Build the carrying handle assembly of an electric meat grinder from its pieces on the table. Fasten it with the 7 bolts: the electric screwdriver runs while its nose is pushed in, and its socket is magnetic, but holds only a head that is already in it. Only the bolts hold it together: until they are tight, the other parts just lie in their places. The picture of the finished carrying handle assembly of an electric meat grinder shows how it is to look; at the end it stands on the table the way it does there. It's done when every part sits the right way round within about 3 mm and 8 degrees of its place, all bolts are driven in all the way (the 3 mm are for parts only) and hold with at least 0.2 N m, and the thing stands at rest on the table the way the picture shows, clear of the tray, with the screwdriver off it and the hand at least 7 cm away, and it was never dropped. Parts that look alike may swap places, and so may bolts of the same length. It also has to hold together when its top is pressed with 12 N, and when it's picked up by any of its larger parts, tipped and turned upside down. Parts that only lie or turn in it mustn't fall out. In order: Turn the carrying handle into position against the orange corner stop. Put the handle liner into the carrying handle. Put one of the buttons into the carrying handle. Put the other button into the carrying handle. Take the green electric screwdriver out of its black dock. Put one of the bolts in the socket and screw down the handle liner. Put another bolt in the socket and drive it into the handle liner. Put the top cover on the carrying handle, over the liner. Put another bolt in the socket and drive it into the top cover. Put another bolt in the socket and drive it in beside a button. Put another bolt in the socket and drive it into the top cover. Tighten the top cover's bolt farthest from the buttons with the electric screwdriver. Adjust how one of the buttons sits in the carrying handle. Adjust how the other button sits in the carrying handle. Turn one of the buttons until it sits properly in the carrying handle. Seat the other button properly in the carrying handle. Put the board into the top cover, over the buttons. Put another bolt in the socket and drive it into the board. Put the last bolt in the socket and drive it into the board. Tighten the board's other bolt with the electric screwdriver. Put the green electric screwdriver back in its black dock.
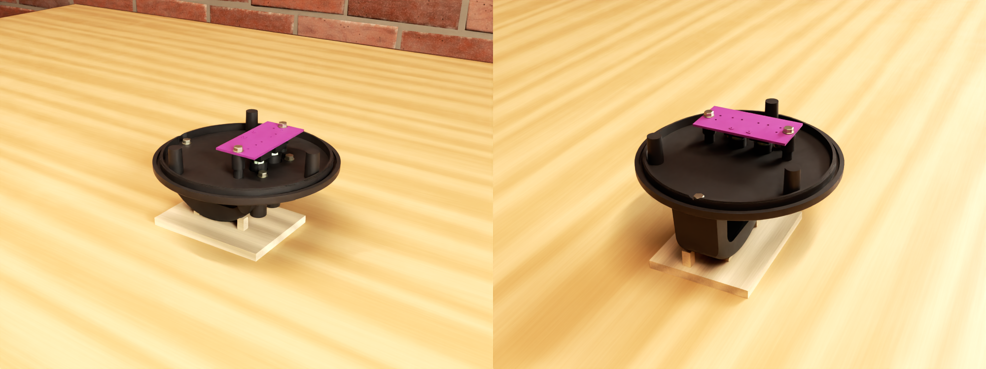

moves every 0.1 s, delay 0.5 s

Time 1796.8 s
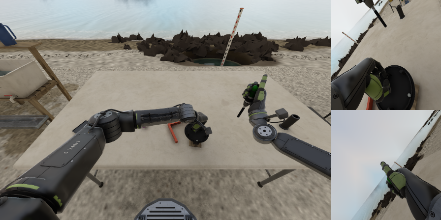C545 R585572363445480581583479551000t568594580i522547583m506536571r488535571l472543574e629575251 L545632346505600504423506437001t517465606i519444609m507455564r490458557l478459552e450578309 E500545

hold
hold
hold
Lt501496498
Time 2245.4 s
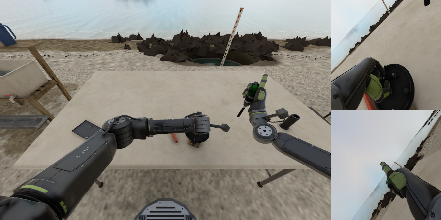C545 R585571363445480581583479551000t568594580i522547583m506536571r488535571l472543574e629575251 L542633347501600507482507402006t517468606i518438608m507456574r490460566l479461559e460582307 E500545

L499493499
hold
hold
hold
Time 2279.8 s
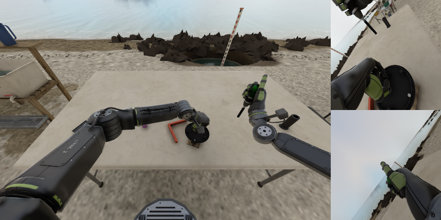C545 R585572363445480581583479551000t568594580i522547583m506536571r488535571l472543574e629575251 L547632345506600503409507459001t518465607i519444608m507455565r490458558l479459552e450577310 E500545

hold
L500499498500498500500
L499499498500497500500
L499499499500497500500
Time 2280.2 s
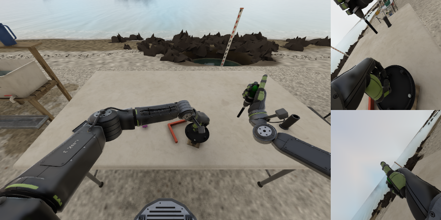C545 R585572363445480581583479551000t568594580i522547583m506536571r488535571l472543574e629575251 L547632345507600502410507456001t518465607i519444608m507455565r490458558l479459552e450576310 E500545

L499499499500497500500
L500498499500497500500
hold
hold
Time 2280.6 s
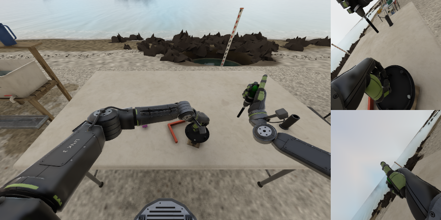C545 R585572363445480581583479551000t568594580i522547583m506536571r488535571l472543574e629575251 L547632345506600503412507453001t518465607i519444608m507455565r490458558l479459552e450576310 E500545

Lt501495498
hold
hold
hold
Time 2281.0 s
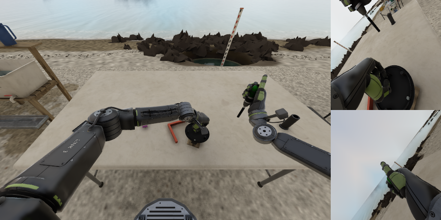C545 R585572363445480581583479551000t568594580i522547583m506536571r488535571l472543574e629575251 L547632345506600503414507449001t517465607i519444608m507455565r490458558l479459552e450576310 E500545

hold
hold
hold
hold
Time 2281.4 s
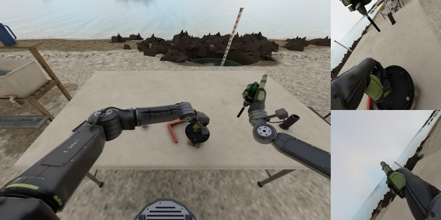C545 R585572363445480581583479551000t568594580i522547583m506536571r488535571l472543574e629575251 L547632345506600503414507449001t518465607i519444608m507455565r490458558l479459552e450576310 E500545

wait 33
L499499499
L498499499
hold
L498499498
L498499498
hold
Lt501496498
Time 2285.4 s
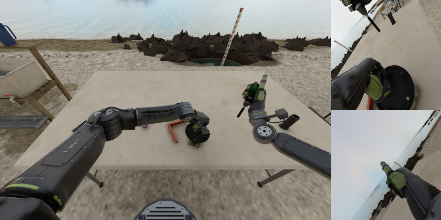C545 R585572363445480581583479551000t568594580i522547583m506536571r488535571l472543574e629575251 L547632345506600503414507449001t518465607i519444608m507455565r490458558l479459552e450576310 E500545

hold
hold
hold
hold
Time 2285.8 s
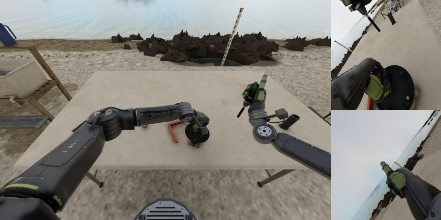C545 R585572363445480581583479551000t568594580i522547583m506536571r488535571l472543574e629575251 L547632345506600503414507449001t518465607i519444608m507455565r490458558l479459552e450576310 E500545

hold
hold
Li501505497
hold
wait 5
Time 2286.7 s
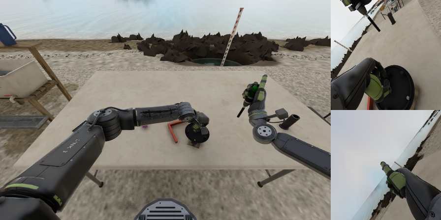C545 R585572363445480581583479551000t568594580i522547583m506536571r488535571l472543574e629575251 L547632345506600503414507449001t518465607i519444608m507455565r490458558l479459552e450576310 E500545

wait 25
L499499499
L500499499
hold
L500499499
hold
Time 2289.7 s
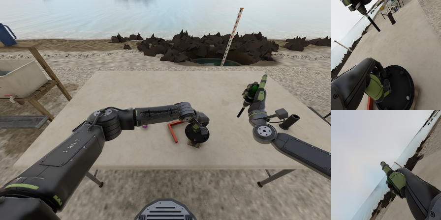C545 R585572363445480581583479551000t568594580i522547583m506536571r488535571l472543574e629575250 L547632345506600503414507449001t518465607i519444608m507455565r490458558l479459552e450576310 E500545

hold
hold
hold
hold
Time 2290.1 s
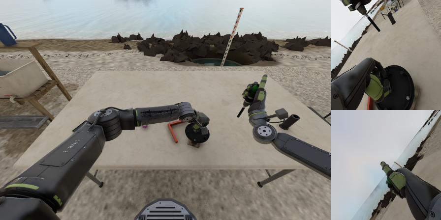C545 R585572363445480581583478551000t568594580i522547583m506536571r488535571l472543574e629575251 L547632345506600503414506449001t518465607i519444608m507455565r490458558l479459552e450576310 E500545

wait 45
L500499499500501500500
L500499499501502500500
L499498499501503499500
L499498499500503499500t501495498
L499498499500503500500
L499498499500503500500
L499498500500503500500
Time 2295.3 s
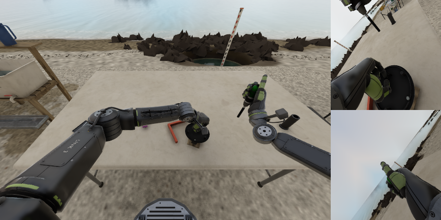C545 R585572363445480581583479551000t568594580i522547583m506536571r488535571l472543574e629575251 L547632345506600503413506450001t518466607i519444608m507455565r490458558l479459552e450576310 E500545

L499498500500502500500
hold
L499499499500501500500
hold
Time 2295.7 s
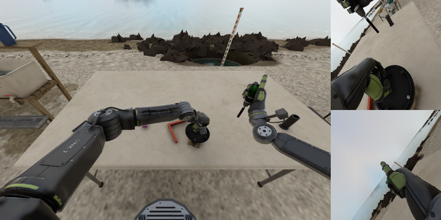C545 R585572363445480581583479551000t568594580i522547583m506536571r488535571l472543574e629575251 L547632345506600503411507454001t518466607i519444608m507455565r490458558l479459552e450576310 E500545

hold
hold
hold
hold
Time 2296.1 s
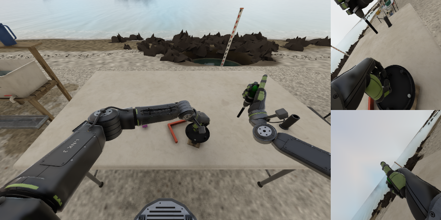C545 R585572363445480581583479551000t568594580i522547583m506536571r488535571l472543574e629575251 L547632345506600503410507457001t518466607i519444608m507455565r490458558l479459552e450576310 E500545

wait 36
L498498499
L498499498
L497499498
hold
hold
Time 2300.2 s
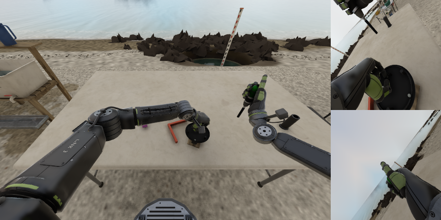C545 R585572363445480581583479551000t568594580i522547583m506536571r488535571l472543574e629575251 L547632345506600503410507457001t518466607i519444608m507455565r490458558l479459552e450576310 E500545

hold
hold
hold
hold
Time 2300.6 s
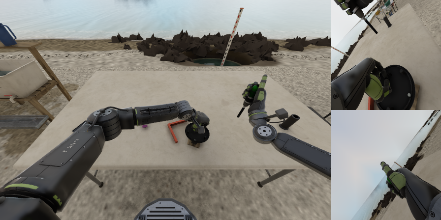C545 R585572363445480581583479551000t568594580i522547583m506536571r488535571l472543574e629575250 L546632345506600503410507457001t518465607i519444608m507455565r490458558l479459552e450576310 E500545

hold
hold
hold
hold
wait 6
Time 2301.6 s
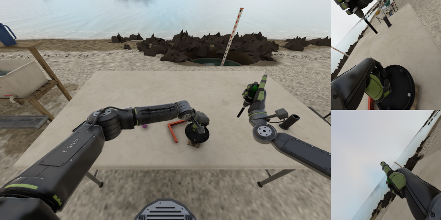C545 R585572363445480581583479551000t568594580i522547583m506536571r488535571l472543574e629575250 L546632345506600503410507457001t518465607i519444608m507455565r490458558l479459552e450576310 E500545

hold
hold
Li500504498
hold
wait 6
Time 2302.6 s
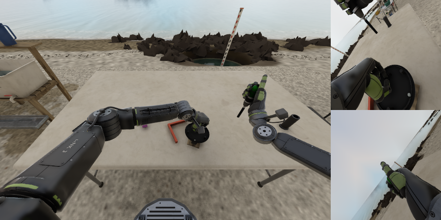C545 R585572363445480581583479551000t568594580i522547583m506536571r488535571l472543574e629575251 L546632345506600503410507457001t518465607i519444608m507455565r490458558l479459552e450576310 E500545

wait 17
Lt500495498
hold
L500498499
hold
L501498499
